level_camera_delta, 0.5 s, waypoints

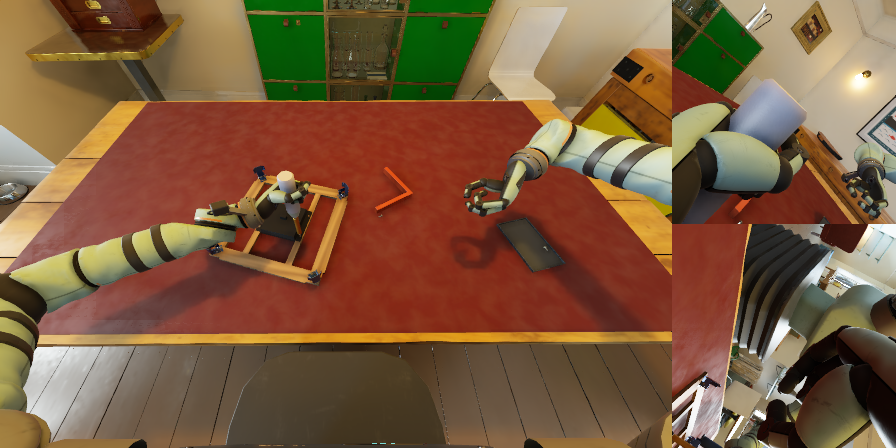R 270 369 303, -91 40 12, -12 3 -99, 2, tips 14 29 91, 15 50 92, 5 37 62. L -47 347 292, 97 -6 -24, -23 5 -97, 0, tips 31 -55 86, 16 -29 61, 4 -28 60. Base. Head 0 46. Camera 540, 0 84 55, 100 0 0

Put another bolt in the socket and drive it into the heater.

R500500500500500500500t500500500i500499500m500500500 L499511502500500501500t498495497i502492484m500490488 B500500500 E499500
